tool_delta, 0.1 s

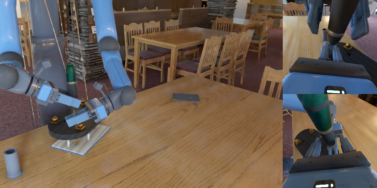R -220 362 804, 80 48 37, 46 -9 -88, 62. L -234 435 788, -86 28 -43, -42 10 90, 14. Base. Camera 573, 1 38 92, 100 -3 0

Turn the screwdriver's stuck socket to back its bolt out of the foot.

R500500500 L501498500510499497486 B500500500
